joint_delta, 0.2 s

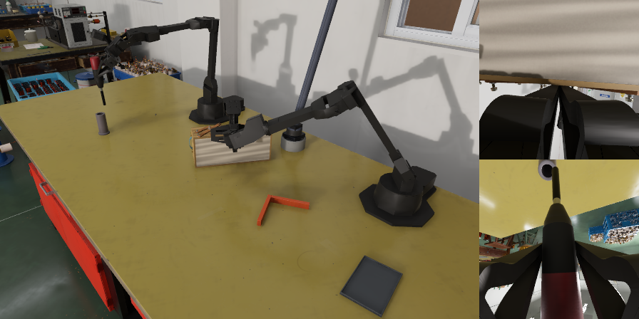R joints -13 -6 102 -13 37 18, 517 -602 267, 68 -30 -67, 40 92 0, 36. L joints 49 38 77 78 71 -111, 278 -64 135, -56 -77 -31, 81 -59 -1, 0. Camera 1002 781 664, -58 -64 -50, -74 67 1

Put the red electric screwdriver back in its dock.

R479531486475491534490
